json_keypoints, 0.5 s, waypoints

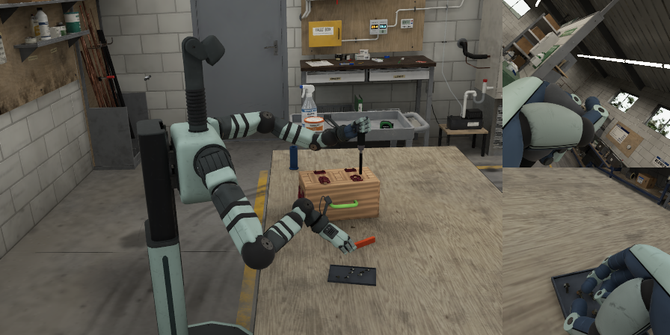R 474 -304 72, 57 17 -81, 28 -96 0, 2, tips 14 29 90, 15 50 92, 5 36 63, -8 34 55. L 663 -5 389, -11 -95 29, -97 4 -25, 0, tips 33 -53 86, 17 -30 65, 5 -27 62, -7 -25 57. Base. Camera -135 -1635 892, 20 92 -34, 97 -23 -5
{"right": {"points": [405.9, -324.1, 169.0, 470.6, -293.7, 72.1, 476.8, -314.7, 72.1], "thumb": [14.3, 28.8, 90.3], "index": [15.2, 50.3, 91.8], "middle": [5.4, 36.3, 62.6], "ring": [-8.3, 33.7, 55.4]}, "left": {"points": [676.6, 108.5, 353.7, 653.2, -5.0, 386.4, 672.5, -5.8, 391.4], "thumb": [32.7, -53.1, 86.3], "index": [16.5, -30.1, 65.4], "middle": [4.6, -27.1, 61.8], "ring": [-7.4, -24.8, 56.6]}, "base": [0.0, 0.0, 0.000]}

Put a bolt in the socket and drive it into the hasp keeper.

{"right": {"points": [412.5, -345.4, 140.3, 446.6, -332.2, 25.5, 448.2, -353.6, 25.5], "thumb": [14.8, 29.0, 90.8], "index": [15.0, 50.0, 92.0], "middle": [5.4, 36.4, 61.8], "ring": [-8.3, 33.8, 55.5]}, "left": {"points": [677.0, 108.5, 354.1, 653.5, -5.1, 386.4, 672.9, -5.9, 391.4], "thumb": [28.3, -63.5, 79.9], "index": [16.6, -36.2, 42.5], "middle": [4.9, -38.1, 44.9], "ring": [-6.2, -36.7, 41.5]}, "base": [-0.1, 0.2, 0.000]}
